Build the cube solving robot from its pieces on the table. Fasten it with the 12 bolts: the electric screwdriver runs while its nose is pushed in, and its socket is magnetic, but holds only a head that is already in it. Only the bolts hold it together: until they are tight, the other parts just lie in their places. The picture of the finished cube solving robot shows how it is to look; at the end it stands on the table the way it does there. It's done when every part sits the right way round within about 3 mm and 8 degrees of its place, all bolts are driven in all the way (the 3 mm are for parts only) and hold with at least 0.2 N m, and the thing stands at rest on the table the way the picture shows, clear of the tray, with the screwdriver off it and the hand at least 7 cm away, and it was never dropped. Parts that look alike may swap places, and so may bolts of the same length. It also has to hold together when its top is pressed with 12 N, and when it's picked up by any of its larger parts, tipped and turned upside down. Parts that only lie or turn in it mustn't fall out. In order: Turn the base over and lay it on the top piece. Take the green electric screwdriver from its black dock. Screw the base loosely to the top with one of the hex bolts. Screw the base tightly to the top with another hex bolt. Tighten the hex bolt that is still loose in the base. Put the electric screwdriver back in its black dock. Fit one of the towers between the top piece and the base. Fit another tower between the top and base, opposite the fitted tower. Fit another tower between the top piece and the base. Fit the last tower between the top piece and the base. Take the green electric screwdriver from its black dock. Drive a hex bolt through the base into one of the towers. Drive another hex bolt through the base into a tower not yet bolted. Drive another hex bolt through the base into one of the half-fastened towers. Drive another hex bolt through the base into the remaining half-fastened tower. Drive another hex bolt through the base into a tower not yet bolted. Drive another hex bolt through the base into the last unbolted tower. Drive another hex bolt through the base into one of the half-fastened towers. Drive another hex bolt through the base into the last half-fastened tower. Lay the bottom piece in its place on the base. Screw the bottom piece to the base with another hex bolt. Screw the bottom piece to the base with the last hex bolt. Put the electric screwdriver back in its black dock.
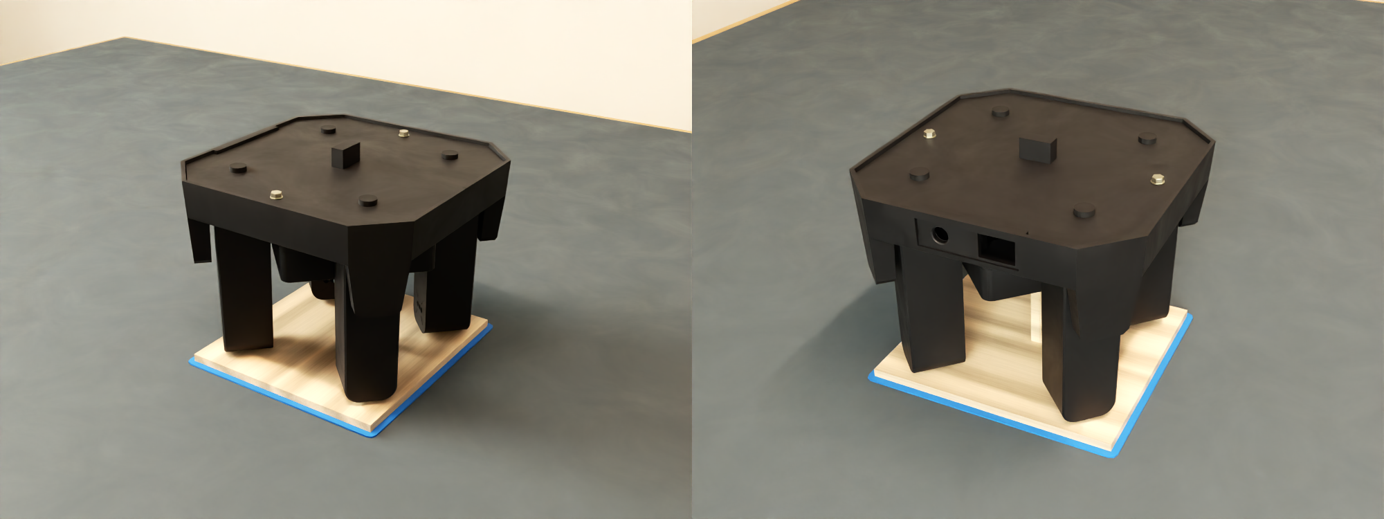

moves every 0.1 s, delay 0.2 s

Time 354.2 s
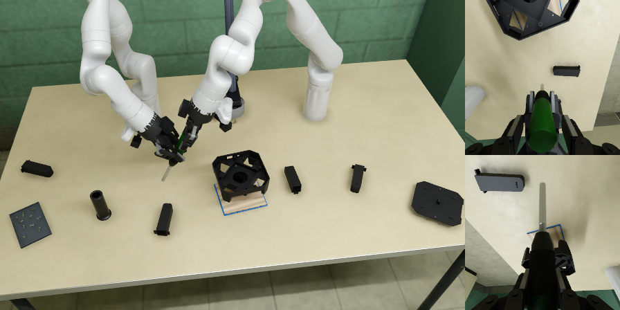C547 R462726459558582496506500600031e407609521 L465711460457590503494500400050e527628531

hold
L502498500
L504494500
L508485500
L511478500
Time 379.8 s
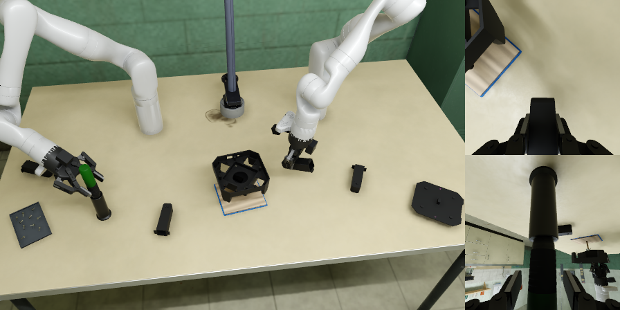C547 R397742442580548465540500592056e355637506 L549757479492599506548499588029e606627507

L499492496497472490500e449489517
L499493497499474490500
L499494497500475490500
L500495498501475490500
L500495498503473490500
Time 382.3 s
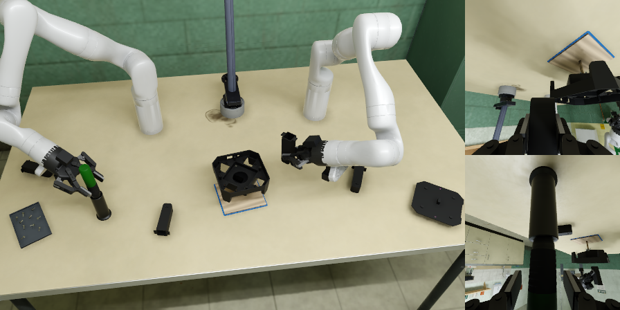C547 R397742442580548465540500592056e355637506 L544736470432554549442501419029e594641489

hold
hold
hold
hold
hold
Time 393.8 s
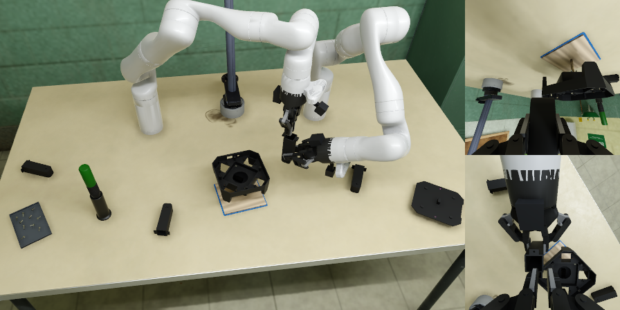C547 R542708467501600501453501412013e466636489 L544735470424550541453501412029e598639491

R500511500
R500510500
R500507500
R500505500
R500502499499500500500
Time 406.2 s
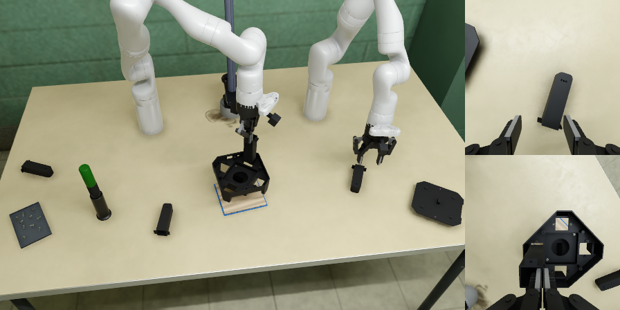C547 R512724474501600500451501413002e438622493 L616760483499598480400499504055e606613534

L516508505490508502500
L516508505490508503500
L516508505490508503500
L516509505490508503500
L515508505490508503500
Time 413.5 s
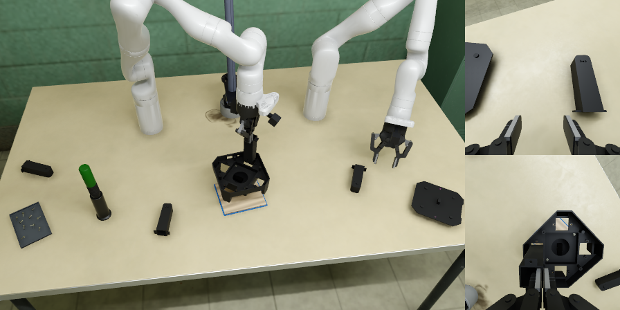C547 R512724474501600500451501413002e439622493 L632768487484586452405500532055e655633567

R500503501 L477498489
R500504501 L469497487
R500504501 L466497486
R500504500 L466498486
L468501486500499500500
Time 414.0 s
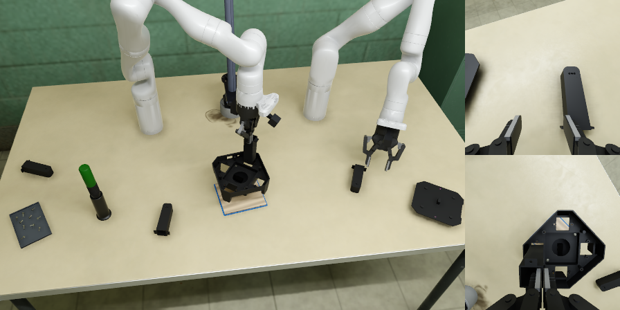C547 R512725475501600500451501413002e439622493 L622767483484586452405500532055e651630558

R500502499 L475506487
L483512490
R499502500 L490515492
L495516494
R500501500 L498514495e510515484
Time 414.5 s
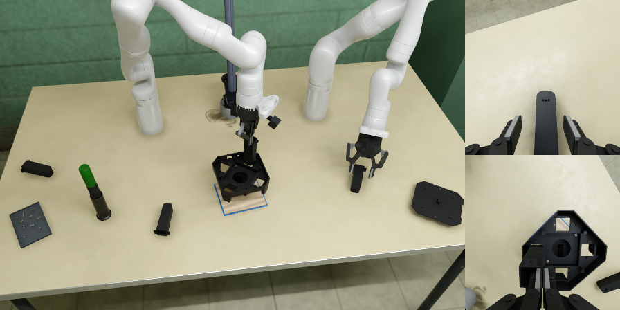C547 R512727474501600500451501413002e439622493 L608769476484586452405500531055e645630539

R501502500 L499510496
L499506498
R500502500
hold
hold
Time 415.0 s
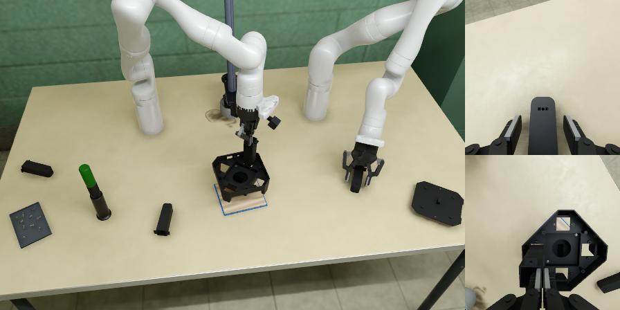C547 R512727475501600500451501413002e439623492 L606776473484586452405500531055e649637531

hold
L501500500500500500460
L501500500500500500460
L500500500500500500460
L500500500500500500460
L500500500500500500470
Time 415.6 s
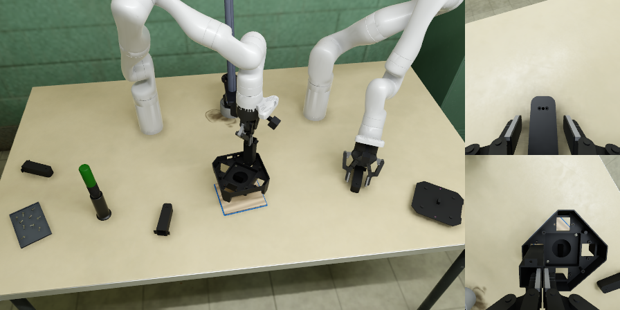C547 R512727475501600500451501413002e439623492 L607776473484586452405500531050e649637531

hold
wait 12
R500500501
R500498501
hold
R501498500
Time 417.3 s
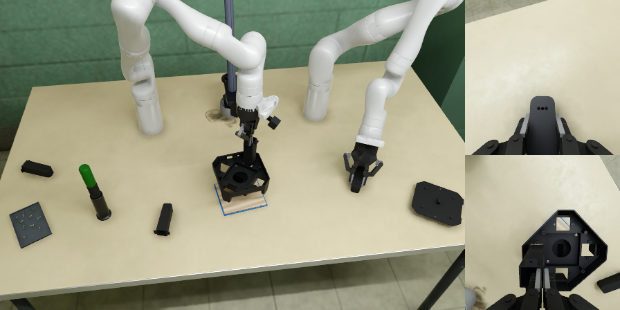C547 R512727475501600500451501413002e439622493 L607776473484586452405500531029e649637531

hold
R500500500
R500502500
hold
R500502500
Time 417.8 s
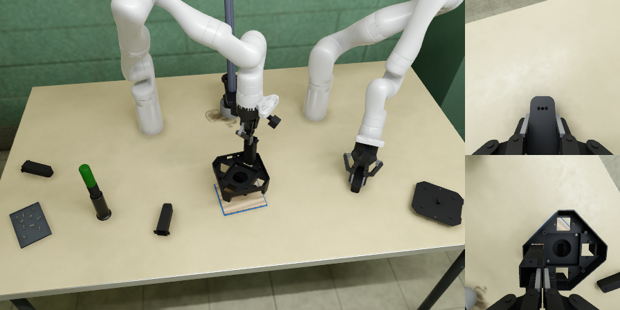C547 R512726475501600500451501413002e439622493 L607776473484586452405500531029e649637531

R500502500
hold
R500501500
hold
hold
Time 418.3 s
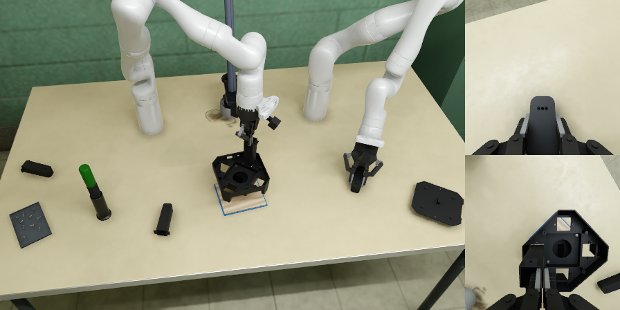C547 R512727475501600500451501413002e439623492 L607776473484586452405500531029e649637531

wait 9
R500501500
R500503500
R500507500
R500512500
R500516501
R500519501
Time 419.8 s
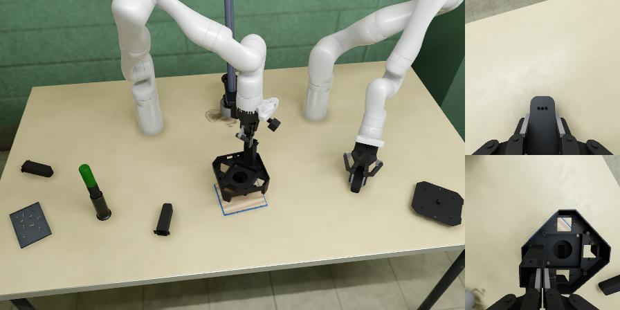C547 R512730475501600500451501413002e440623492 L607776473484586452405500531029e649637531

R500521500
R499523499e502508490
R499524499
R499523500
R500520500
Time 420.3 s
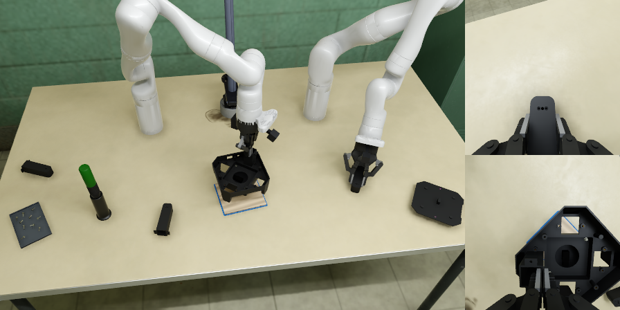C547 R512741475501600501451501413002e442626488 L607776473484586452405500531029e649637531

R500515500
R500512499
R500509499
R500506499
R500503499
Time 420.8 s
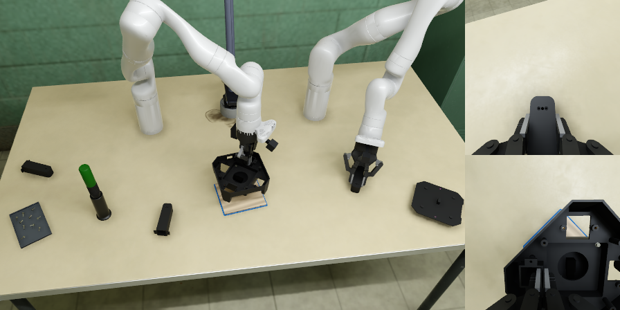C547 R512750474501600501451501413002e445629485 L607776473484586452405500531029e649637531

R500502499
hold
R500501499500500499514
R500500499500500499504
hold
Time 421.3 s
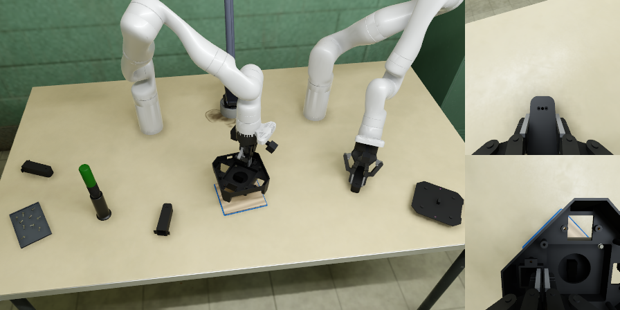C547 R512751474501600501451501413002e445630484 L607776473484586452405500531029e649637531

hold
hold
R500500501
hold
hold
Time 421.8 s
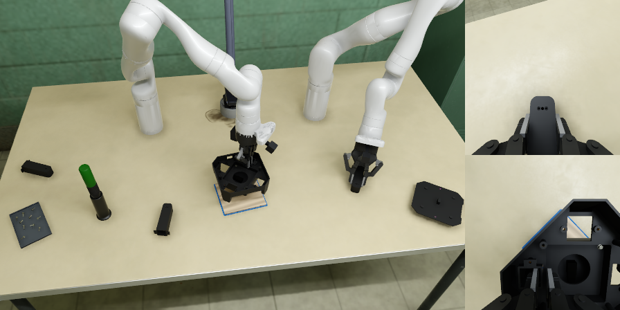C547 R512751474502600501451501413010e445630484 L607776473484586452405500531029e649637531

R500500500
hold
hold
hold
hold
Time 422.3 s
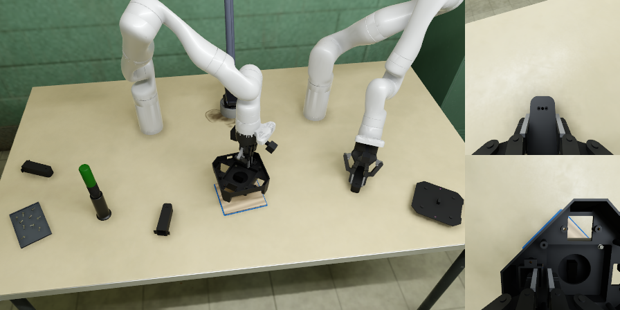C547 R512751474502600501451501413010e445630484 L607776473484586452405500531029e649637531

hold
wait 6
R500499500
R500497500
R500492500
R500488500
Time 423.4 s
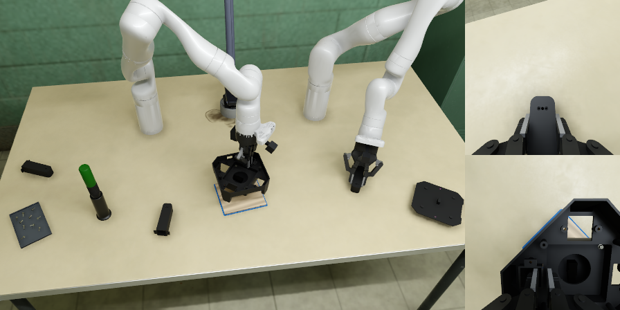C547 R512751474502600501451501413010e445630484 L606776473484586452405500531029e649637531

R500483500
R500480500
R500478500
R500478501
R500483501
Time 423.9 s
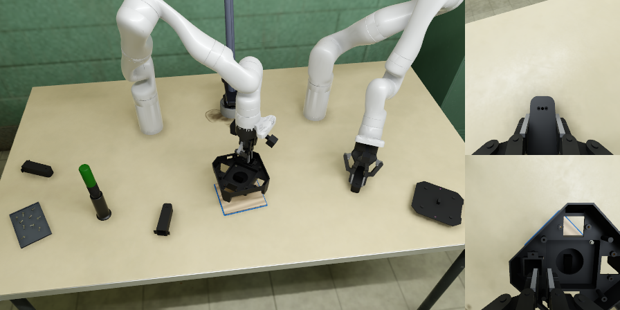C547 R512744474502600500451501413010e442627487 L607776473484586452405500531029e649637531

R500488500500500501500
R500494500
hold
hold
hold
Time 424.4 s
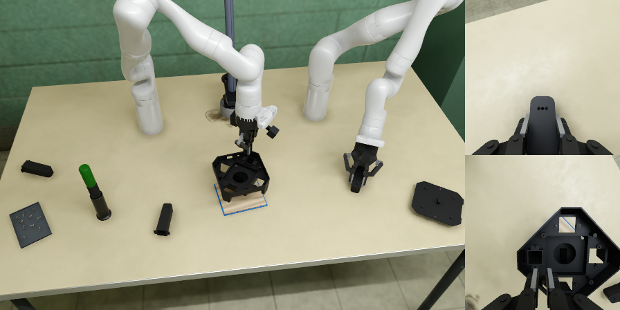C547 R512736475501600500451501413010e441625490 L607776473484586452405500531029e649637531

hold
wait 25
R500500500500500500505
R500497499 L500498500
R499493498 L499494499
R498486497 L499486499
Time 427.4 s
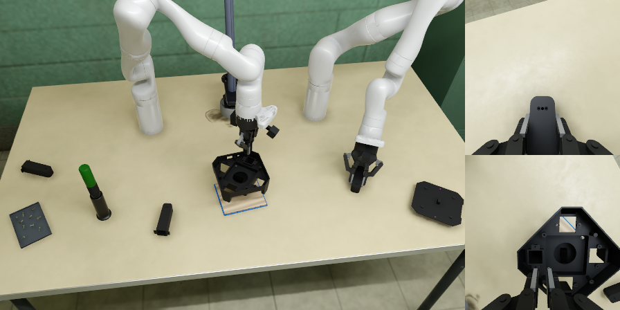C547 R512736475501600500451501413016e441625490 L606776473484586452405500531029e649637531

R496480497500500500497e491496503 L499478500
R496473496 L499470500503498499500
R494470495 L498466500506495498500
R495474496500500500507 L495469500508494498500
R496482497 L494476500509493498500
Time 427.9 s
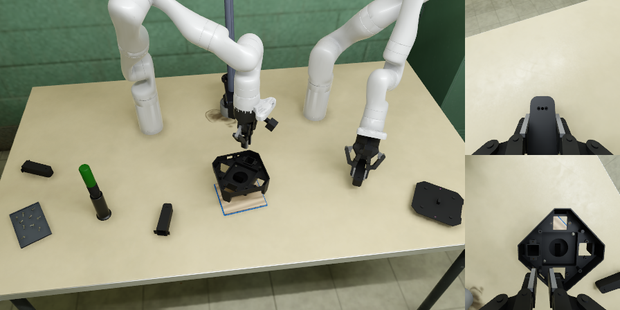C547 R510726473501600500451501413012e437623492 L606765473486588454404500529029e640627537

R498486498 L493480500509493498500
R498487497 L494480500509492498500
R497487498 L493480500509492498500
R497488497 L493482500509492498500
R498487498 L492484500510492499500
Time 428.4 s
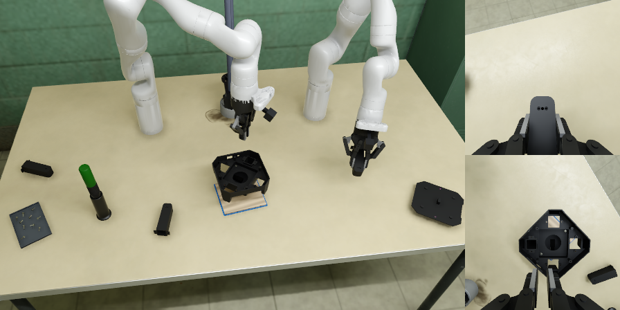C547 R508716471501600500451501413012e435620495 L603753473494594466401499515029e607611540

R498488498 L492485500510491499500
R498488498 L492484500510491498500
R497489498 L492485500511492498500
R497488498 L490484500512491499500
R498488497 L487483500513489500500e489503486
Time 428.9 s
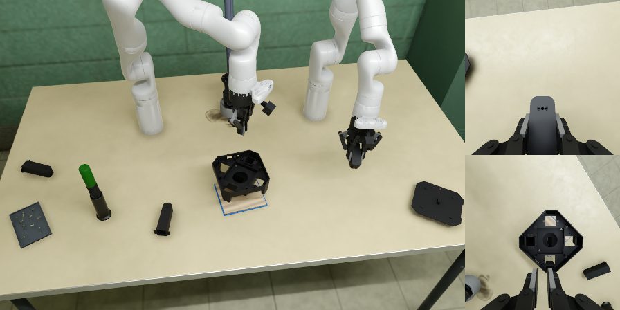C547 R507710470501600500451501413012e433619497 L598743474499598483400499499029e591608541

R498488498 L485482500513489501500
R498489498 L484481499514489502500
R499490498 L482481499515488502500
R499493498 L478482499516487503500
R499494499 L477482500517486504500
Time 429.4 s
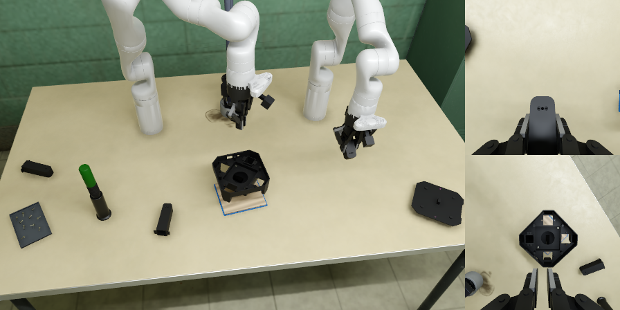C547 R506703469501600500451501413012e432618498 L590733473498600505402499479029e586609536

R499497499 L472483499518485506500
L465485498520482509500e507519460
R500500500 L459488498521480511500
L456495498522479513500
L452504497522478516500
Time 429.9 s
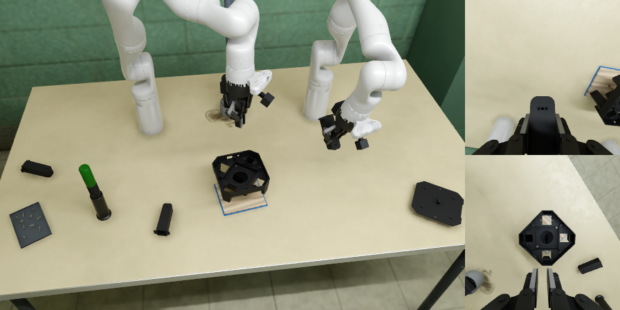C547 R506701468501600500451501413012e432618499 L574722473482593532413500452029e585615521

L453515496521478518500
L457522494518477519500
L464528495516478519500
L473528496513481517500
L483523497509486513500
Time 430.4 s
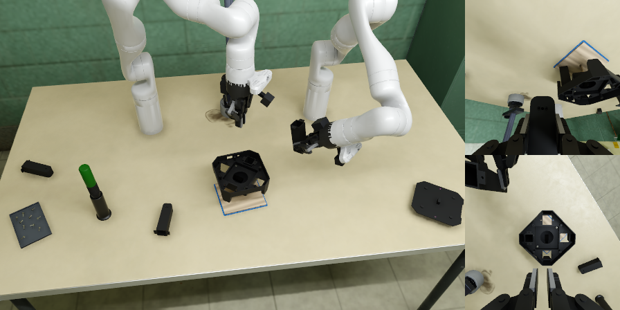C547 R506701469501600500451501413012e432618499 L550727471442567547438500422029e590629500

L491515498504491508500
L497508499501495503500
hold
hold
hold
